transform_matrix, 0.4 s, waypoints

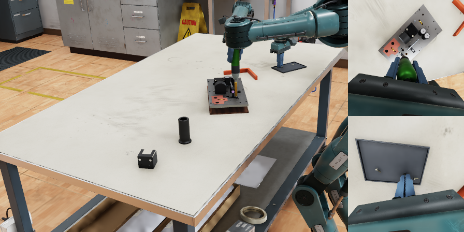R 474 -433 15, 0 0 -100, 22 98 0, 2. L 479 86 209, 22 -12 -97, -44 -90 1, 34. Base. Camera -280 1661 776, 51 -75 -42, -84 -53 -7
right matrix: -0.975 0.222 0.002 0.474 0.222 0.975 0.003 -0.433 -0.001 0.003 -1.000 0.015; gripper: 0.002
left matrix: 0.871 -0.438 0.225 0.479 -0.422 -0.899 -0.117 0.086 0.253 0.007 -0.967 0.209; gripper: 0.034
base: 0.000 0.000 0.000

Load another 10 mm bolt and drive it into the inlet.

right matrix: -0.975 0.221 0.002 0.472 0.221 0.975 0.003 -0.431 -0.002 0.004 -1.000 0.033; gripper: 0.000
left matrix: 0.871 -0.438 0.224 0.479 -0.423 -0.899 -0.115 0.086 0.252 0.005 -0.968 0.206; gripper: 0.000
